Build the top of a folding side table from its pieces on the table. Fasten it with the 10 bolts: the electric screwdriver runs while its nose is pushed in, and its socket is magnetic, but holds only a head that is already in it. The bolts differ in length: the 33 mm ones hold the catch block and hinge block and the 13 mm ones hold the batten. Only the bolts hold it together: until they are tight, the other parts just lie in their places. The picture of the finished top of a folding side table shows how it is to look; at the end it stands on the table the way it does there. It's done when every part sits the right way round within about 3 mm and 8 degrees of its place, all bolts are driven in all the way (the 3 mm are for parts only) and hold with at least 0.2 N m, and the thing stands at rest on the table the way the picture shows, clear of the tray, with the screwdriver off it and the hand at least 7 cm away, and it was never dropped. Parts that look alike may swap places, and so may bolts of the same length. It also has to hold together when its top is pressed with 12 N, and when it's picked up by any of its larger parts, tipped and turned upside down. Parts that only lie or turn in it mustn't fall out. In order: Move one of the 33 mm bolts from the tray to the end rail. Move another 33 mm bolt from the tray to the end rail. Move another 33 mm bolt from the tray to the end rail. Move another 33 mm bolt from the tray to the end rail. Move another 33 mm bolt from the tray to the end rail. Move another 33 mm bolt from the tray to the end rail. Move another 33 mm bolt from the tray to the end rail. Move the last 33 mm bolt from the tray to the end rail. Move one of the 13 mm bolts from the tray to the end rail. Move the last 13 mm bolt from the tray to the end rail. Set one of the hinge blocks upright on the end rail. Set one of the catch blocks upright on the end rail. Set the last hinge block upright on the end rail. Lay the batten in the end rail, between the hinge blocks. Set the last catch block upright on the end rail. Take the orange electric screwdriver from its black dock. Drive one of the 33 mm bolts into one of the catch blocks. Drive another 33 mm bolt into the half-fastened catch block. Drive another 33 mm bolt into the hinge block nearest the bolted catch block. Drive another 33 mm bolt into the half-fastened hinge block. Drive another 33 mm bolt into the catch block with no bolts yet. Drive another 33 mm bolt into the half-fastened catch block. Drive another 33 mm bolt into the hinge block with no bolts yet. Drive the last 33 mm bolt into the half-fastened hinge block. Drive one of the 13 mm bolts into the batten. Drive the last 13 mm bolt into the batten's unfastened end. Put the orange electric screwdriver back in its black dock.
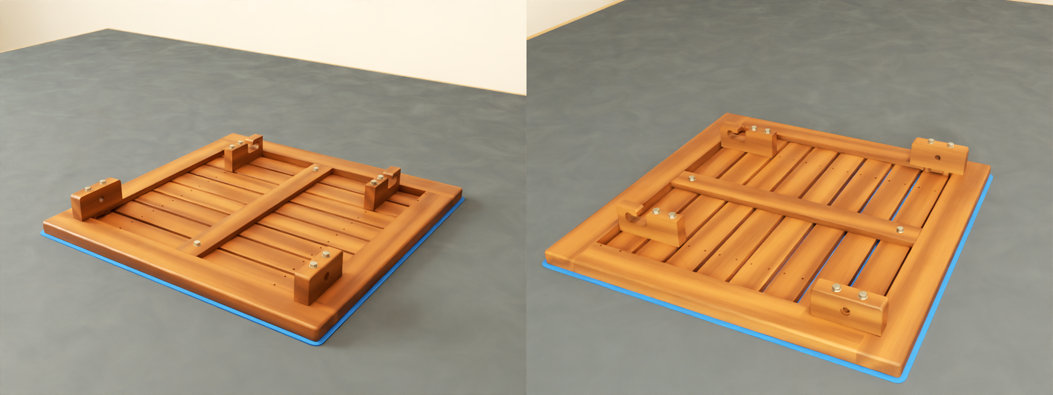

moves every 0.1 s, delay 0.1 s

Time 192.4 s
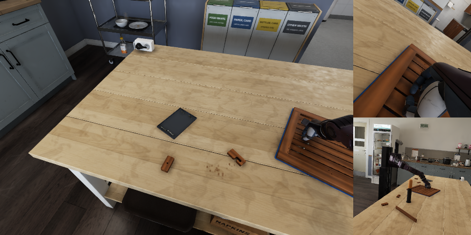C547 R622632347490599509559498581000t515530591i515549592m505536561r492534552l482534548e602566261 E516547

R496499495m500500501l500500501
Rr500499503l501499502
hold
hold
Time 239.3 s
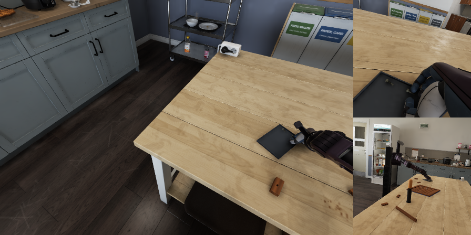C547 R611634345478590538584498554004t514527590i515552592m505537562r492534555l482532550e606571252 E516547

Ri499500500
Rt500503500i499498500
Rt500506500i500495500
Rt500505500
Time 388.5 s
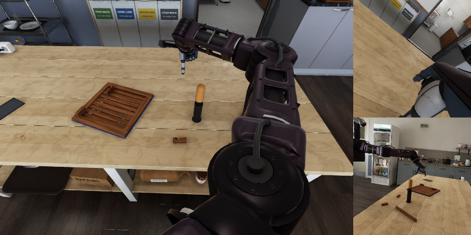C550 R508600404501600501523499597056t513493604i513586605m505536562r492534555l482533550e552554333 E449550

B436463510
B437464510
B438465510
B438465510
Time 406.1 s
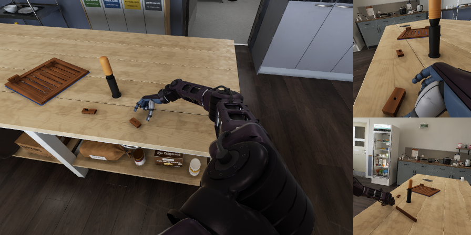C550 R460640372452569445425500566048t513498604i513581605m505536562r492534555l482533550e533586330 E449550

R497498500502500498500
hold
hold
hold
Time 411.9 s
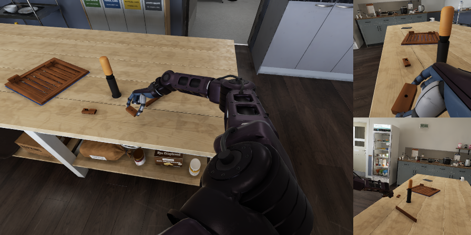C550 R454628367454571447425500566033t513508605i512569605m505538553r492536547l482535542e539578332 E449550

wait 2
Rt500516498
hold
Ri502484498
hold
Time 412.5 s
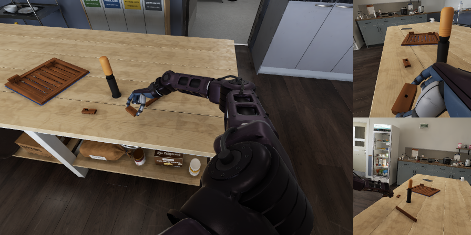C550 R454628367453571447425500566033t512508604i512569605m505538553r492536547l482535542e539578332 E449550

B501502499
B502504497
Rt501516498 B504507496
B506511494
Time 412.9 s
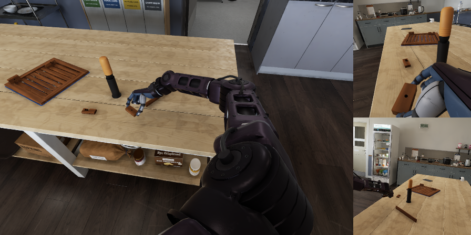C550 R454628367453571447425500566033t512508604i513569605m505538553r492536547l482535542e539578332 E449550

B508514492
Rt502516498 B509516491
B511519489
B513522487
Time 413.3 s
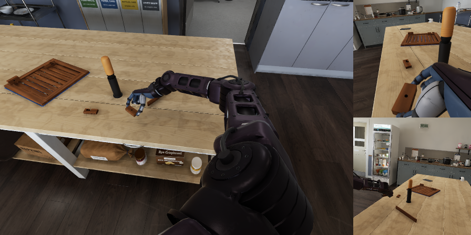C550 R454627367453571447425500566033t512508604i513569605m505538553r492536547l482535542e539578332 E449550

B514525486
B515528485
B517531483
B519533481
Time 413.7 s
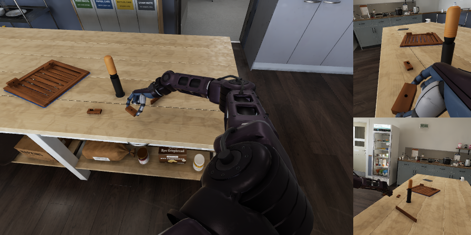C550 R454628367453571447425500566033t513508604i513569605m505538553r492536547l482535542e539578332 E449550

Rt501516499 B521535479
B522538478
B523541477
B525543475
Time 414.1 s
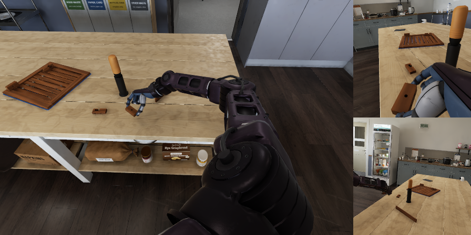C550 R454628367453571447425500566033t513508604i513569605m505538553r492536547l482535542e539578332 E449550

B526544474
R500500500 B527547473
B528549472
B530551471
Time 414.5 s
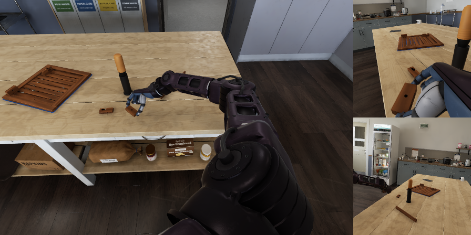C550 R454628367453571447425500566033t513508605i513569605m505538553r492536547l482535542e539578332 E449550

B531553470
B532554469
B533556467
Rt502517498 B534557467
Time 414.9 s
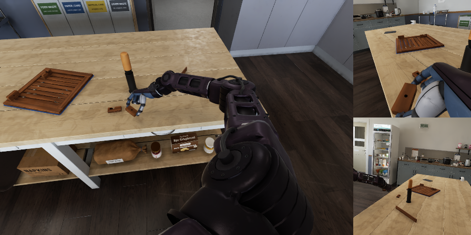C550 R454628367453571447425500566033t513508605i513569605m505538553r492536547l482535542e539578332 E449550

B535560465
B535560465
Rt501516498 B537562464
B538563464
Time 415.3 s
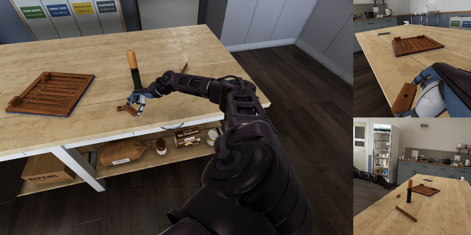C550 R454627367453571447425500566033t513508605i513569605m505538553r492536547l482535542e537578331 E449550

B538563464
B538564463
B538565462
B539566462
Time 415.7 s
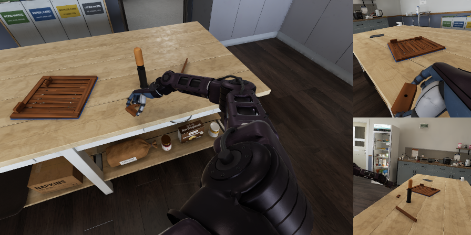C550 R454628367453571447425500566033t513508604i513569605m505538553r492536547l482535542e539578332 E449550

B539565462
B539566462
B539566462
B540567461
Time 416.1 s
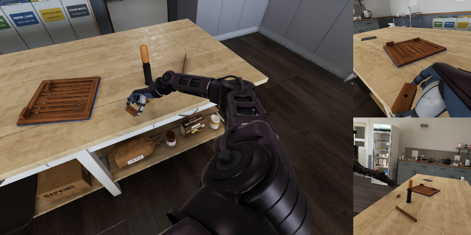C550 R454628367453571447425500566033t513508604i513569605m505538553r492536547l482535542e539578333 E449550

B540566462
B539565462
B538565462
B538564463
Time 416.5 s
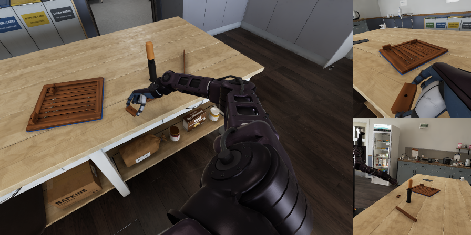C550 R454628367453571447425500566033t513508604i513569605m505538553r492536547l482535542e540578333 E449550

B538564463
B538564463
B537562464
B537561465
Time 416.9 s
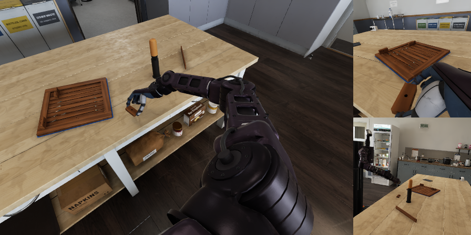C550 R454628367453571447425500566033t513508604i513569605m505538553r492536547l482535542e539578332 E449550

B536561465
B534559466
B534558466
B534557467
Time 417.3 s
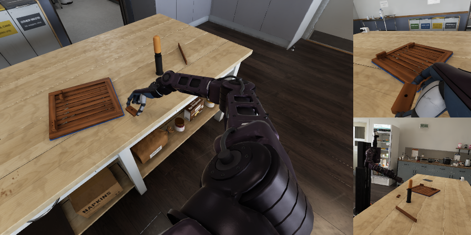C550 R454628367453571447425500566033t513508604i513569605m505538553r492536547l482535542e540578332 E449550

Rt500516498 B532555468
B531552470
B530551471
B529549472
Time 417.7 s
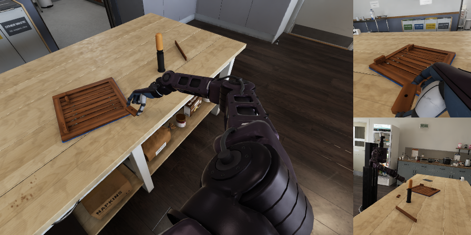C550 R454628367453571447425500566033t513508604i513569605m505538553r492536547l482535542e539578333 E449550

B527547472
B526545474
B525543475
B524541476
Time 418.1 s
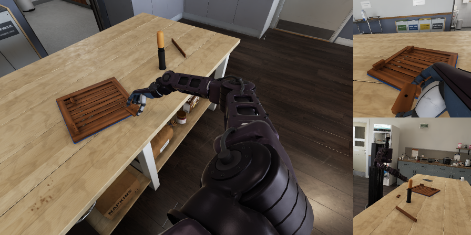C550 R454628367453571447425500566033t513508604i513569605m505538553r492536547l482535542e540578333 E449550

B522538478
B521536480
B519533481
B517531482
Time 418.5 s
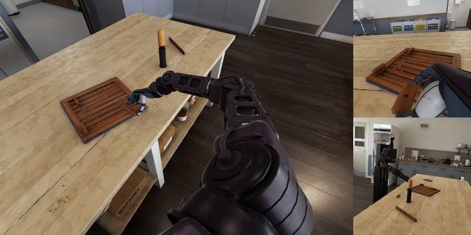C550 R454628367453571447425500566033t513508604i513569605m505538553r492536547l482535542e540578333 E449550

Rt502516498 B515528484
B514525486
B513522487
Rt501516498 B511520489
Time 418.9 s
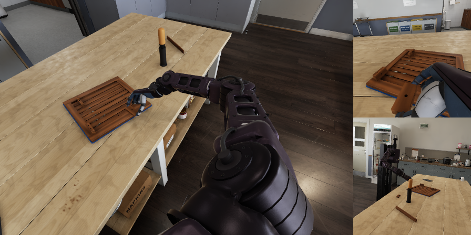C550 R454628367453571447425500566033t513508604i513569605m505538553r492536547l482535542e539578333 E449550

B509517491
B508514492
B506511494
B505508495
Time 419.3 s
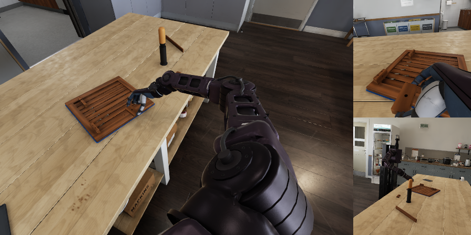C550 R454628367453571447425500566033t514508604i513569605m505538553r492536547l482535542e540578333 E449550

B503504497
Rt500516498
hold
hold
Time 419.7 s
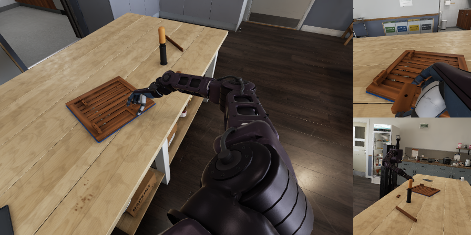C550 R454628367453571447425500566033t513508604i513569605m505538553r492536547l482535542e540578332 E449550

hold
hold
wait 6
R500498499
R500492501502500498500
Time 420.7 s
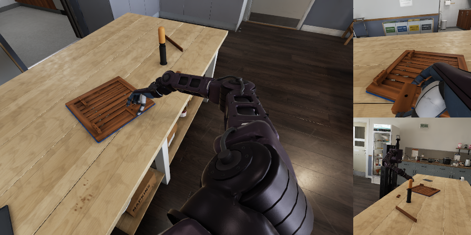C550 R454628367453571447425500566033t513508604i513569605m505538553r492536547l482535542e539578332 E449550

R500488503505500495500
R500490506509500492500
R500494509511500490500
R499496510513500488500
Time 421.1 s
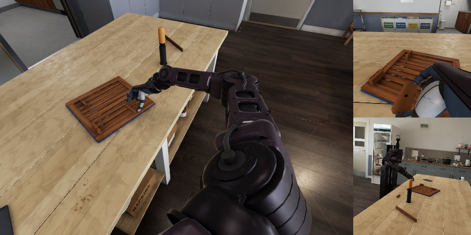C550 R454624370460579454425500566033t513508604i513569605m505538553r492536547l482535542e540574334 E449550

R500496510514501487500
R500496511514501487500
R500497511514500488500
R500498511514500488500
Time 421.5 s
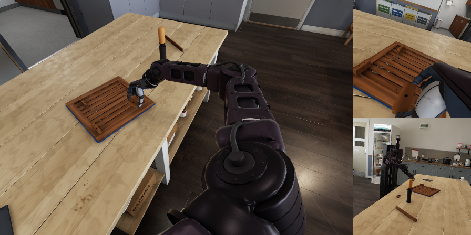C550 R455623376475593472426501567033t513508604i513569605m505538553r492536547l482535542e538570336 E449550

R500498510514500487500
R499498510514500487500
R499499510514501487500
R500500511514501487500t501516499
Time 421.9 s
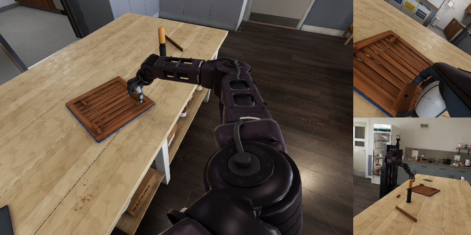C550 R456623381493599491426501567033t513508604i513569605m505538553r492536547l482535542e534568337 E449550

R500501511514500487500
R500502510514500487500
R499502510514500487500e486499502
R499503510514500487500
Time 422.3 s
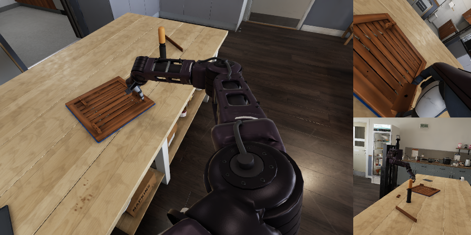C550 R456624387513599512427501568033t513508605i513569605m505538553r492536547l482535542e529568338 E449550

R499503511515500488500
R500503511515501488500
R500504510514501487500
R500505510514501487500
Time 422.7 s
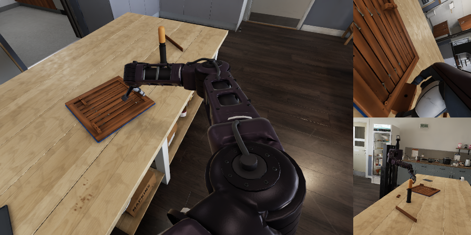C550 R457625393530590531427500569033t513508605i513569605m505538553r492536547l482535542e522568338 E449550

R500505509513500488500
R500507508512500489500
R500510507510500491500
R500516505507500493500
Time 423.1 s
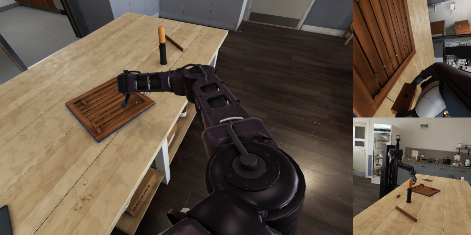C550 R457627398545576547428500569033t513508605i513569605m505538553r492536547l482535542e515571337 E449550

R500520502505500496500
R501520501503500498500
R501517500
R500510499
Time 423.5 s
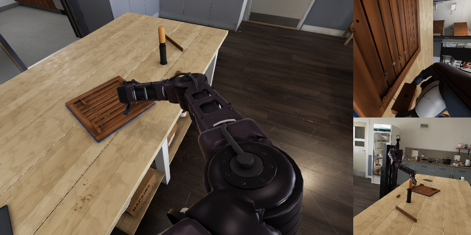C550 R458635399549571551428500569033t513508605i513569605m505538553r492536547l482535542e510576335 E449550

hold
R500499498t502516498
hold
hold
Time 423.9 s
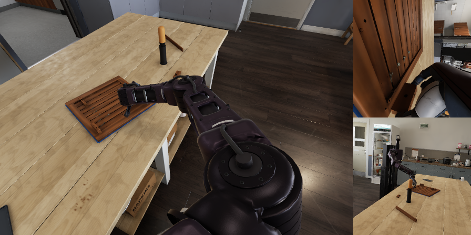C550 R458637399549571551428500569033t513508605i513569605m505538553r492536547l482535542e509577334 E449550

hold
Rt500516498
hold
hold
hold
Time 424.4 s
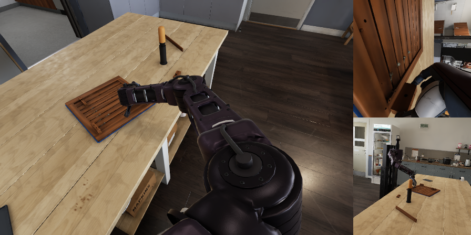C550 R458637399549571551428500569033t514508604i513569605m505538553r492536547l482535542e509577335 E449550

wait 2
R500500499
R501503499501500498500
R502506499
R501505498501500499500
R501503499e496499499
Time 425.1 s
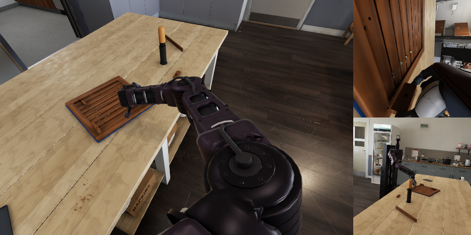C550 R458639399550570551428501569033t513508604i513569605m505538553r492536547l482535542e508578334 E449550

R500502499
R500501499
R500502498
R500501499
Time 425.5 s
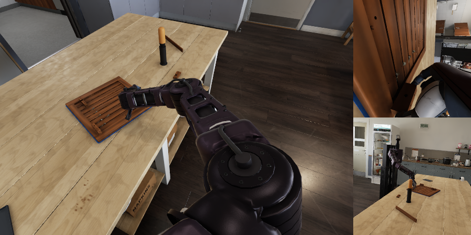C550 R458641399550569552428501569033t513508604i513569605m505538553r492536547l482535542e507579334 E449550

hold
hold
hold
hold
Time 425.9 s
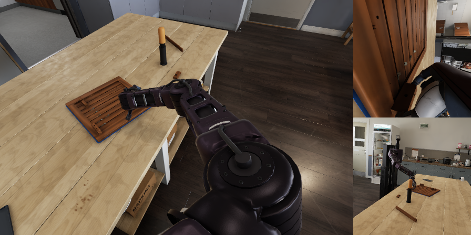C550 R458641399550569552428501569033t513508604i513569605m505538553r492536547l482535542e507579333 E449550

hold
hold
hold
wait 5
Rt500516498
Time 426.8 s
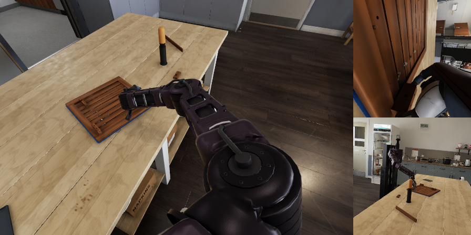C550 R458641399550569552428501569033t513508604i513569605m505538553r492536547l482535542e507579333 E449550

hold
Rt500515499i501486499
Rt500507500i500494500
Rt500499500i500501500
Rt500497500i500502500
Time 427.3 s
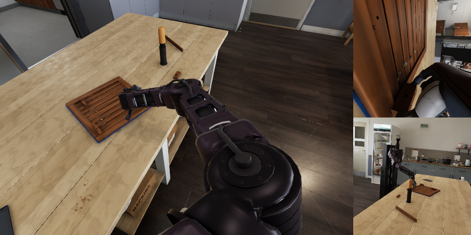C550 R458641399550569552428501569034t513508605i513570606m505538553r492536547l482535542e507579333 E449550

Rt500496500i500504500
hold
Rt500497500i500503500m500500501r500500501l500499501
Rt500492500i500509500m500499505r500499504l500499504
